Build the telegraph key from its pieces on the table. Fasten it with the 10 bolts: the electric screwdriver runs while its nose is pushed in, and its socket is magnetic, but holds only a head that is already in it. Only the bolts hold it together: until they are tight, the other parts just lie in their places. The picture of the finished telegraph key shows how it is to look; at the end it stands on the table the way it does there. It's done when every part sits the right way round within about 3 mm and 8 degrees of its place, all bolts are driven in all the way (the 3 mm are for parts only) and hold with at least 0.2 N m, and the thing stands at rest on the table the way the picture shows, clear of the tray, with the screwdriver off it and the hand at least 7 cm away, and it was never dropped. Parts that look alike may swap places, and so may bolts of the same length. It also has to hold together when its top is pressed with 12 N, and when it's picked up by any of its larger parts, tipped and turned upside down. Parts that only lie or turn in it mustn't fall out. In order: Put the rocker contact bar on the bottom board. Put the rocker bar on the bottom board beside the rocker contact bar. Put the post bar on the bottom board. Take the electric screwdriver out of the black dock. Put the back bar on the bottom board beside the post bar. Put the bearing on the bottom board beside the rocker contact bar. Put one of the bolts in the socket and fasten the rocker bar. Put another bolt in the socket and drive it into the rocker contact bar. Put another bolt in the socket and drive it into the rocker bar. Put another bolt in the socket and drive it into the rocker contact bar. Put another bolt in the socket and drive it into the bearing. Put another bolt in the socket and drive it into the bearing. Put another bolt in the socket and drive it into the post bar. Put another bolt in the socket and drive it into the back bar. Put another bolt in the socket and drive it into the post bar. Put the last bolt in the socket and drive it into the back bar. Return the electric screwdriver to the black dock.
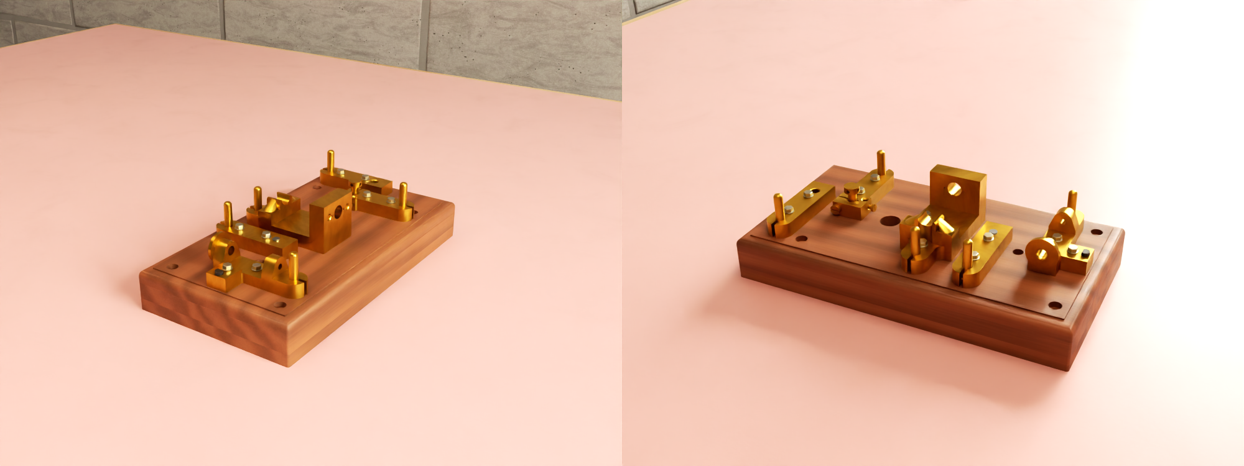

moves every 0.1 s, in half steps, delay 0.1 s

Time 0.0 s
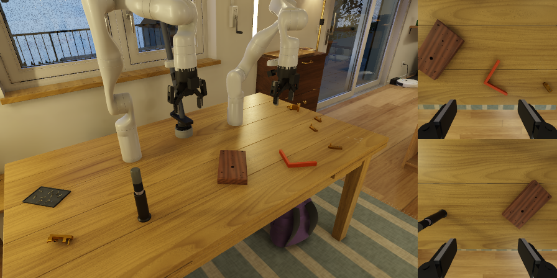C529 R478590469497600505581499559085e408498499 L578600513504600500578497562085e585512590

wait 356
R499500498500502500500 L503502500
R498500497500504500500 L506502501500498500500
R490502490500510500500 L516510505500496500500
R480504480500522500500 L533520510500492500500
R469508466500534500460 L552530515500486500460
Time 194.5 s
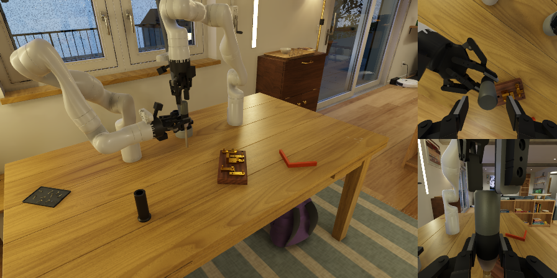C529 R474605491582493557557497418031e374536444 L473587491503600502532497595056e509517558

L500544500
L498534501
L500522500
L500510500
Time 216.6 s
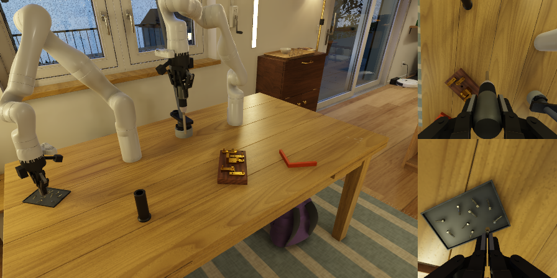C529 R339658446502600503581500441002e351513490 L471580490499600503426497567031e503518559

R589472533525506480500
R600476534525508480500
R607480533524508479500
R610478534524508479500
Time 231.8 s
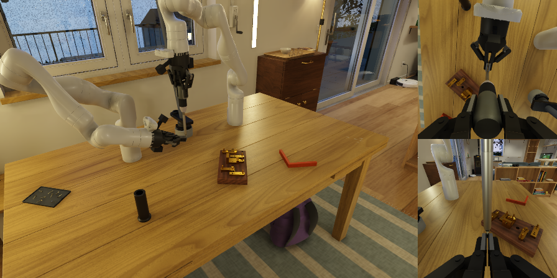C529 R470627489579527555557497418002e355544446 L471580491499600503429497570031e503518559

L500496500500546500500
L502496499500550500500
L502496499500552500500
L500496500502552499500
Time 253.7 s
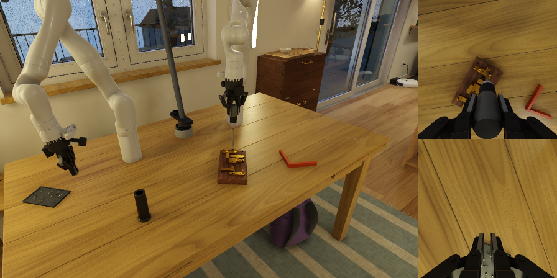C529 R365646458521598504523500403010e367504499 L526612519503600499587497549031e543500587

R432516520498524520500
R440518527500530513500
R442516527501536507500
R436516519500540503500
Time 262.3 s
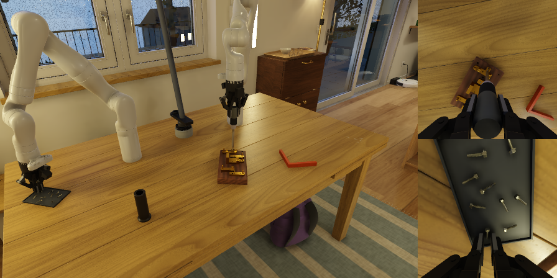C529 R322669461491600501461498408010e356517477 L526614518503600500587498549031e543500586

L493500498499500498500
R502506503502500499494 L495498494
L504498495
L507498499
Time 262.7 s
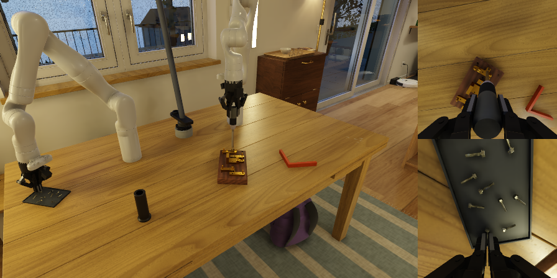C529 R322669460491600501461497408002e356517477 L525614518504600499587497549031e543500586

L501498504
L495498504
L495498496
L498498494
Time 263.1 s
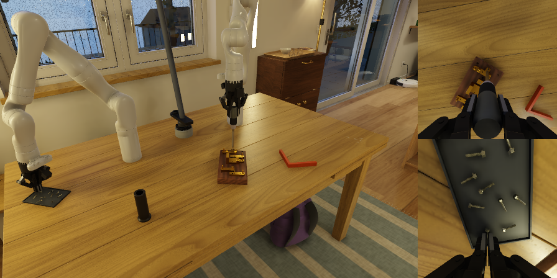C529 R322669460491600501461497408002e356517477 L525614519504600499587497549031e543500587

L500498497
L501498502
L501500502
hold
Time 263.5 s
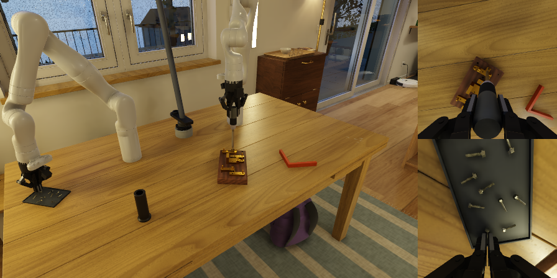C529 R322669460491600501461497408002e356517477 L525614518504600499587497549031e543500586

L500500500
L500500500
hold
hold
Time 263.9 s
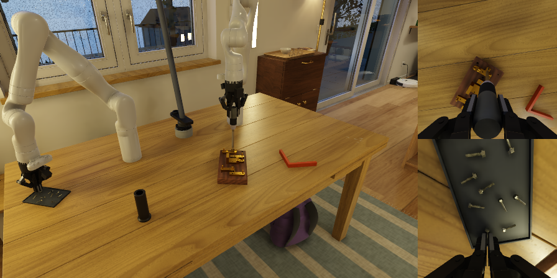C529 R322669460491600501461497408002e356517477 L525614518504600499587497549031e543500586

hold
hold
L500500500
R502504503 L500502500
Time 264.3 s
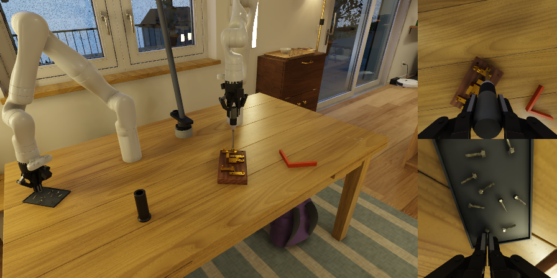C529 R322669460491600501461497408002e356517477 L526615518504600499587497549031e543500586

R504500502
R504494502 L500502500
R503480500499500496500 L500500500
R503464498497500490500
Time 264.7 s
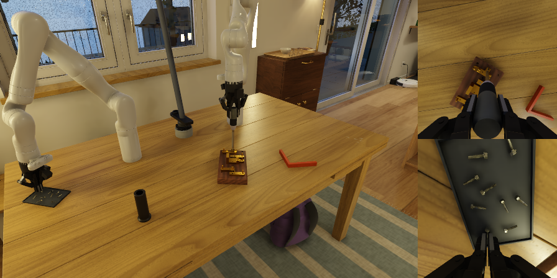C529 R322669461491600502461498408002e356516478 L526615518504600499587497549031e543500586

R510454500496496485500
R520450500497492482500
R539452505495484484500
R561458506497476487500
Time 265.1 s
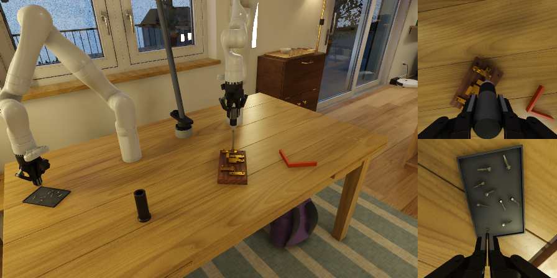C529 R325660461500600499464499407002e355512489 L526615518504600499587497549031e543500586

R577468508499468493500
R582476507500464497500
R578482500500462497500
R573482489500460497500
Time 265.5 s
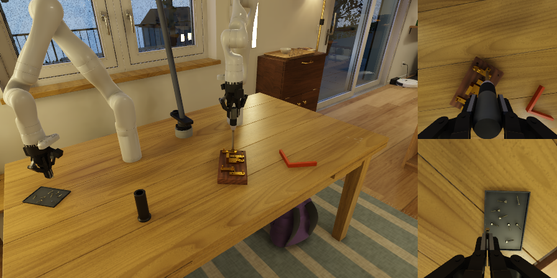C529 R340652463506600499486500401002e362506498 L526615518504600499587497549031e543500586

R564482481501462494500
R560484476501466492500
R565484480502472486500
R573484489504478479500
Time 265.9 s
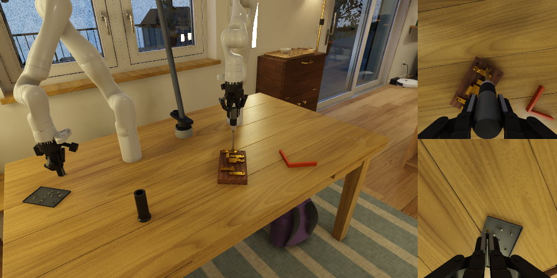C529 R354648460509600501513500401002e367503500 L526615518504600499587497549031e543500586

R582484502505484474500
R592486514505488468500
R601486523507490467500
R603486521509490465500
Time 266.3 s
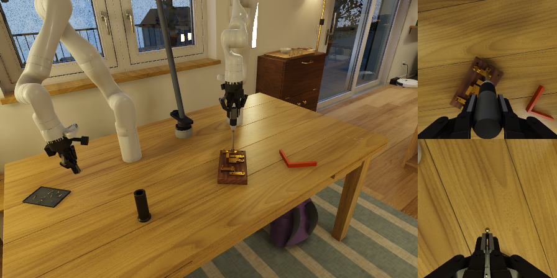C529 R371644460525596507527500404002e366504501 L526615518504600499587497549031e543500586

R604486526510490464500
R605486530511490466500
R605486535511490466500
R607486536513490467500e475518471
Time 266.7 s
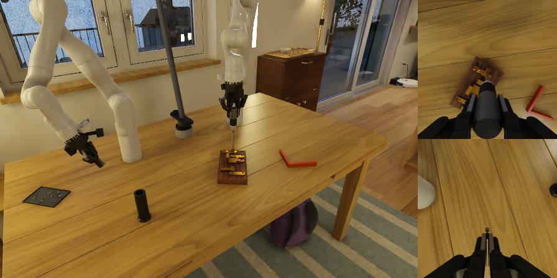C529 R394641466547587516535499406002e362506499 L526615518504600499587497549031e543500586

R608484538513490467500
R606482539513490467500
R601484536513490467500
R596486529514490469500
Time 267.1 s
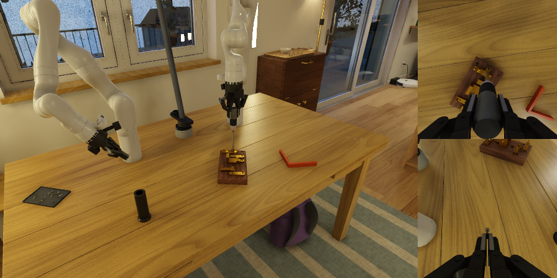C529 R416637474563573528542498409002e357510492 L526615518504600499587497549031e543500586

R591486523515490468500
R589484517517490469500
R589484514517492469500
R588482515515492471500
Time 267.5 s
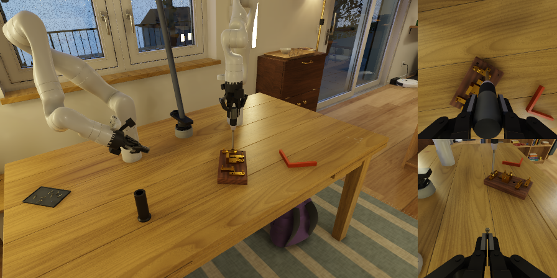C529 R436633479574553540549498413002e348521477 L526615518504600499587497549031e543500586

R586484517516490472500
R585490515518490474500
R579494517516492478500
R570494519511496481500e514572431
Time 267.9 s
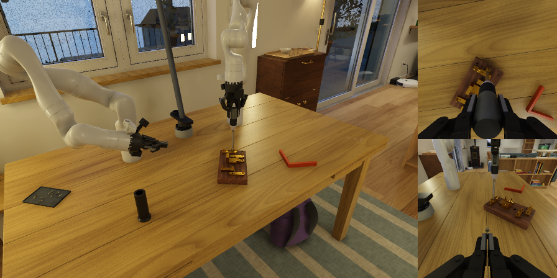C529 R454629482579532552556498417002e346539457 L526615518504600499587497549031e543500586

R559496520507498489500
R548498523504500495500
R533498520
R521498517
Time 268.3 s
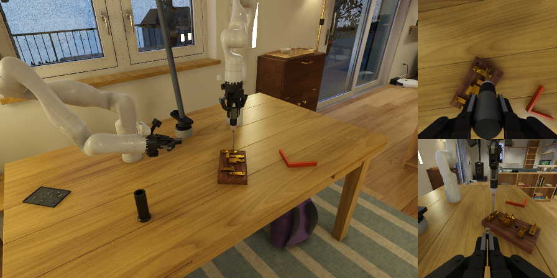C529 R467628487580521556558497419002e350550445 L526615518504600499587497549031e543500586

R511498511
R508498507
hold
hold
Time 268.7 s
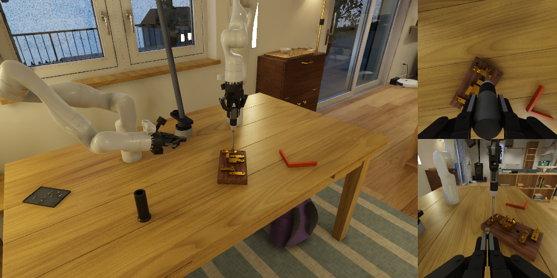C529 R471627489580521556557497418002e351552443 L526615518504600499587497549031e543500586

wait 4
L500500500
L500502497
L500504497
L500504497
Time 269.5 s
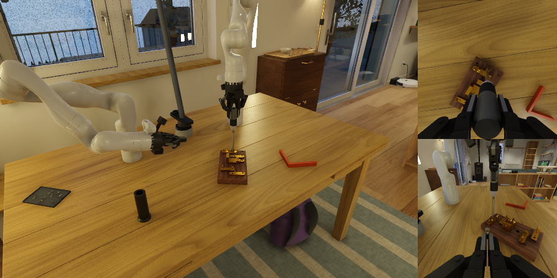C529 R471627489580521555557497418002e351552443 L526616518504600499587497549031e543500585

L500502497
hold
hold
hold
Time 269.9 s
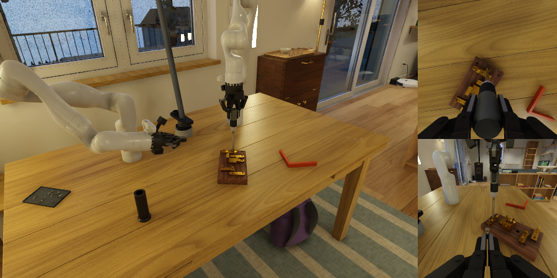C529 R471627489580521555557497418002e351552443 L526616518504600500587497549031e543501584

L500498500
hold
L500500500
L500502500
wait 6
L498500501
L495500506
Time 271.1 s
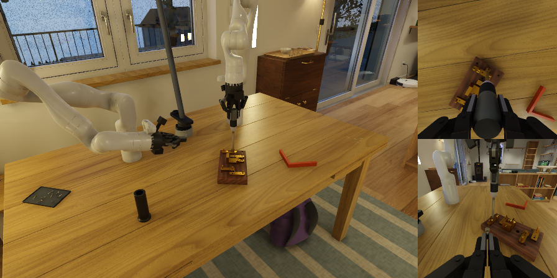C529 R471627489580521555557497418002e351552443 L526617518504600500587497549031e543501584

L495498504
L499498493
L504500495
L504500505
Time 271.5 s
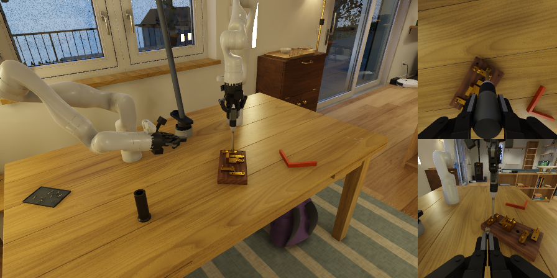C529 R471627489580521555557497418002e351552443 L525617518504600500587496549031e543500585

L498500507
L494500495
L499500493
L508500501
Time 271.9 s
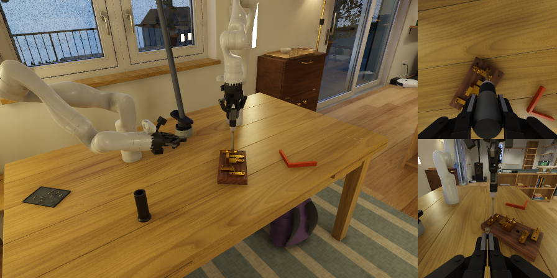C529 R471627489580521555557497418002e351552443 L525617518505600500587496549031e543500585

L506500505
L491500502
L492500496
L505500496
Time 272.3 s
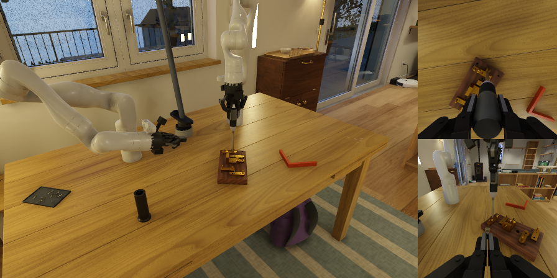C529 R471627489580521555557497418002e351552443 L525617519504600499587497549031e543500585

L510500497
L504502499
L496502501
hold
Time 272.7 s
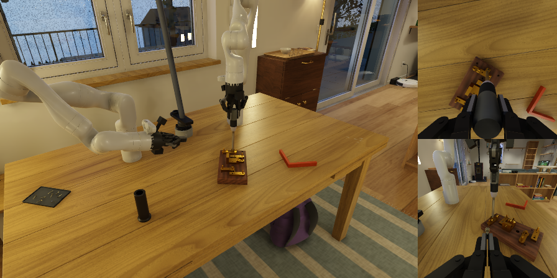C529 R471627489580521555557497418002e351552443 L526617518504600499587497549031e543501585

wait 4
L500504500
L499506498
L499508498
L499508498
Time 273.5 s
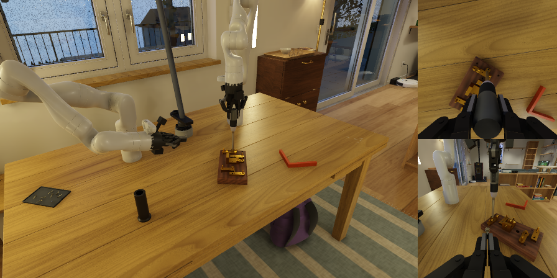C529 R471627489580521555557497418002e351552443 L526617518504600499587497549031e543501584

L500508500
L500510500
hold
hold
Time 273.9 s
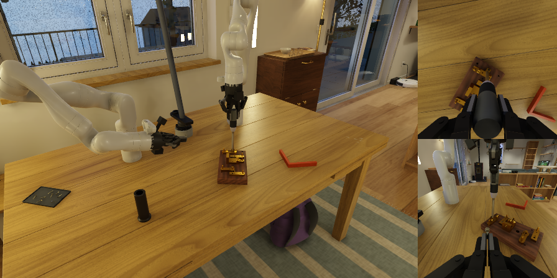C529 R471627489580521555557497418002e351552443 L525617518504600500587497549031e543501584

L500510500
hold
hold
hold
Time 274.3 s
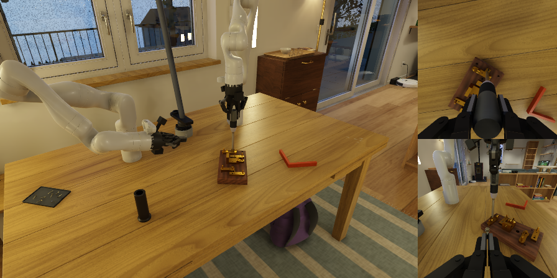C529 R471627489580521555557497418002e351552443 L526618518504600500587496549031e543501584

hold
hold
L500510497
hold
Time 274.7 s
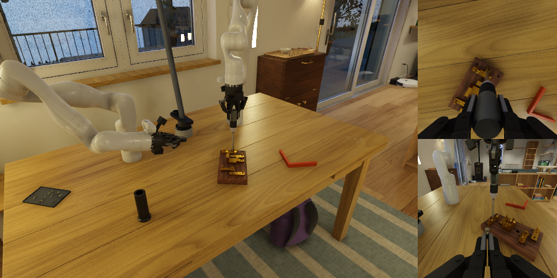C529 R471627489580521555557497418002e351552443 L526618518504600500587496549031e543501584

hold
hold
hold
hold
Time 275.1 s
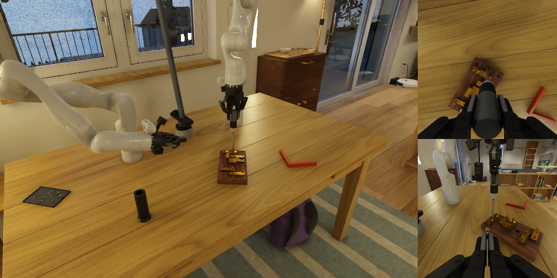C529 R471627489580521555557497418002e351552443 L526618518504600500587496549031e543501583

hold
hold
L500508500
hold
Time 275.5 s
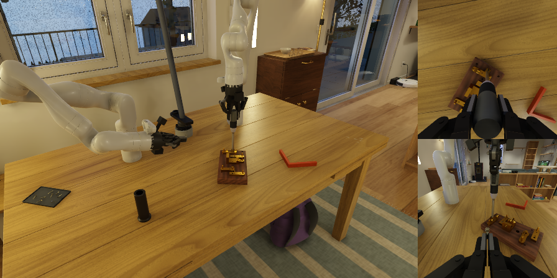C529 R471627489580521555557497418002e351552443 L526618518504600500587496549031e543501583

L500508500
hold
L500508500
hold
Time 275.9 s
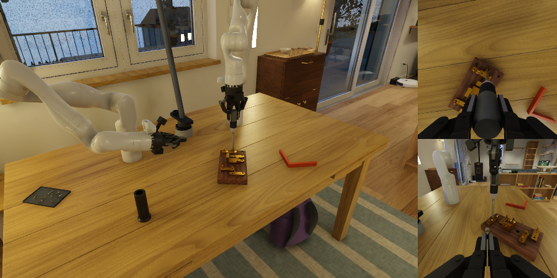C529 R471627489580521555557497418002e351552443 L526618518504600500587496549031e543501583

hold
L500508497
hold
hold
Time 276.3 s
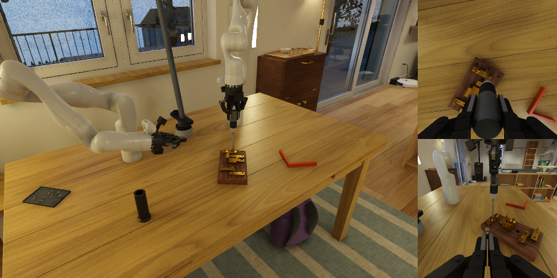C529 R471627489580521555557497418002e351552443 L526618518504600500587496549031e543501583

hold
L500508500
hold
L499508498
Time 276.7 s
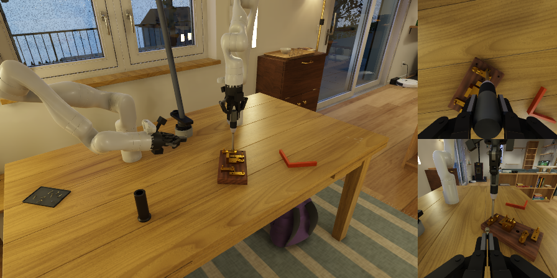C529 R471627489580521555557497418002e351552443 L526618518504600500587496549031e543501583

hold
hold
hold
hold
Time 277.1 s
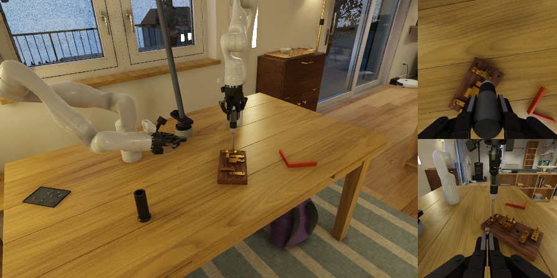C529 R471627489580521555557497418002e351552443 L525618518504600500587496549031e543501583

hold
L499508498
hold
L500508500
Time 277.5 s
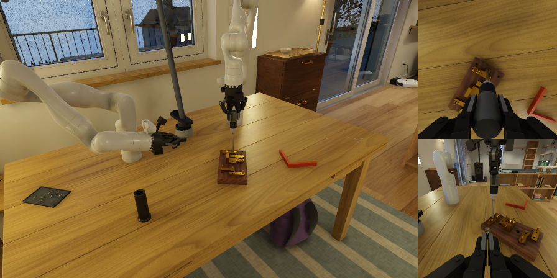C529 R471627489580521555557497418002e351552443 L525619518504600500587496549031e543501583

L500508500
hold
hold
hold
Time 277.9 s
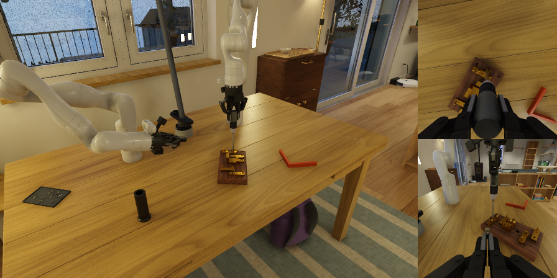C529 R471627489580521555557497418002e351552443 L526619518504600500587496549031e543501583

L500508497
L502510499
hold
L500508500
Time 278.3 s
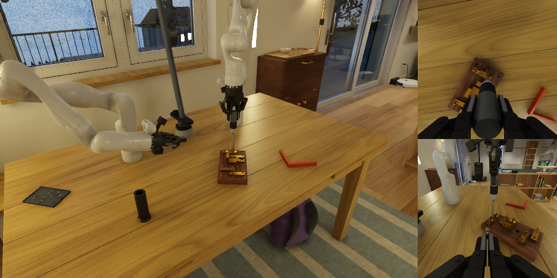C529 R471627489580521555557497418002e351552443 L526619518504600500587496549031e543501583

L499508498
hold
hold
hold
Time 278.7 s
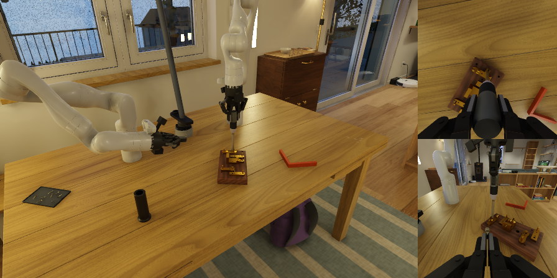C529 R471627489580521555557497418002e351552443 L526619518504600500587496549031e543501583

hold
L500510500
hold
L499508498
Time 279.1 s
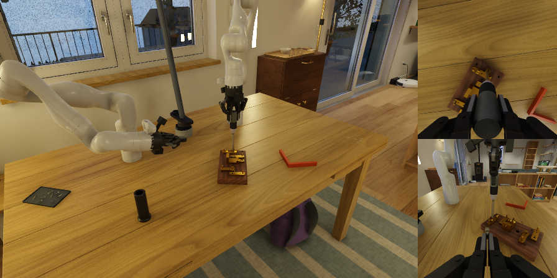C529 R471627489580521555557497418002e351552443 L526619518504600500587496550031e543501583

hold
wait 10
L499508498
L499506498
L499500498
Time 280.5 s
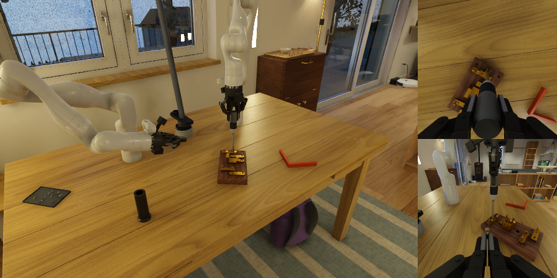C529 R471627489580521555557497418002e351552443 L525619518504600500587496549031e543501583

L497490500
L497478500
L496460498
L492436493
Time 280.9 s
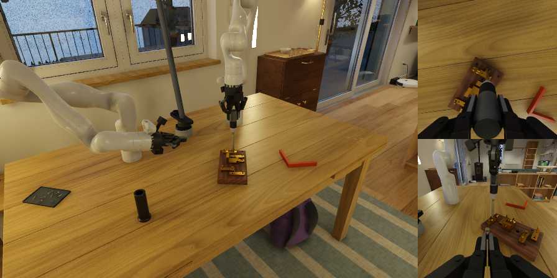C529 R471627489580521555557497418002e351552443 L525618518504600499587496549031e543501584

L484432489500502500500
L467432480500506500500
L446434473500508500500
L430442466502510499500
